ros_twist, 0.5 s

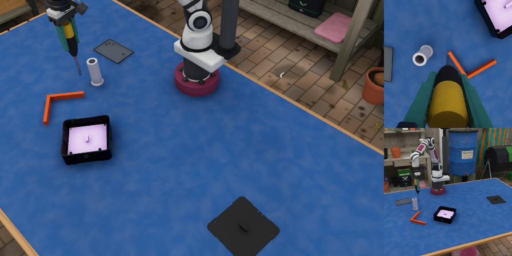R 336 -248 238, 2 -3 -100, 98 21 1, 36. Camera 776 697 961, -47 -44 -77, -68 73 0

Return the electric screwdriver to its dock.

twist: {linear: {x: -0.110, y: -0.047, z: 0.014}, angular: {x: 0.00, y: 0.00, z: -0.75}}
gripper: {position: 0.026}
